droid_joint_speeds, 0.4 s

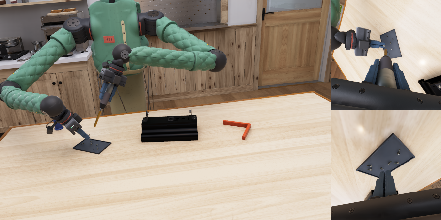R joints 53 42 -60 95 93 -85 110, 767 -159 58, -22 47 -86, -91 -42 0, 2. L joints 68 33 -69 114 -109 74 -79, 722 -49 216, 21 -47 -86, -37 77 -52, 31. Torso joints 660. Base. Camera 1909 112 635, -92 8 -39, 12 99 -8

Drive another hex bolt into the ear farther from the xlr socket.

[0.00, 0.00, 0.00, 0.00, 0.00, 0.00, 0.00, 1.00, -0.04, -0.05, -0.04, -0.04, -0.08, -0.05, 0.00, 0.81, 0.000, 0.000, 0.000, 0.000]
